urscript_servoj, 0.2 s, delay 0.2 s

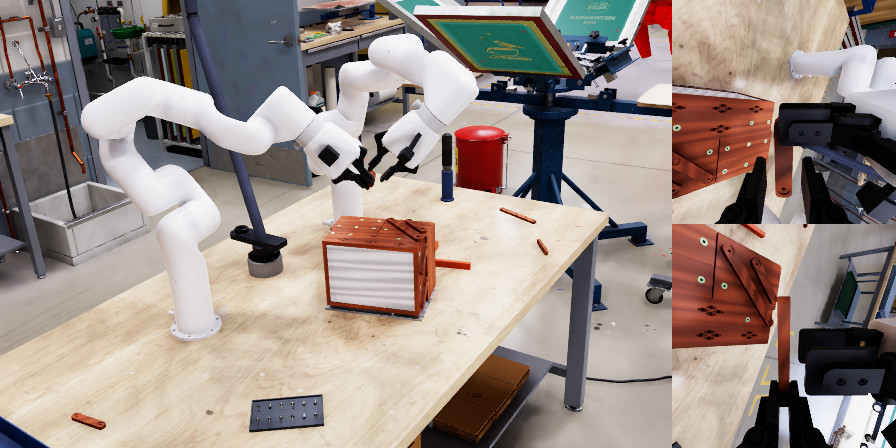R joints 11 -41 26 147 23 28 -98, 406 -60 365, 61 35 -71, 62 35 70, 8. L joints 21 22 4 72 37 111 152, 423 -6 378, -62 -35 -70, -61 -35 71, 30. Camera 1299 -1315 907, -57 73 -39, 80 59 -7
servoj([0.1978, -0.7227, 0.4543, 2.5573, 0.4023, 0.4883, -1.7023]) # right
rq_move(233) # right
servoj([0.3680, 0.3765, 0.0711, 1.2603, 0.6457, 1.9415, 2.6451]) # left
rq_move(168) # left

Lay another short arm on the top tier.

rq_move(254) # right
servoj([0.3814, 0.3440, 0.0734, 1.3347, 0.6436, 1.8958, 2.6300]) # left
rq_move(254) # left
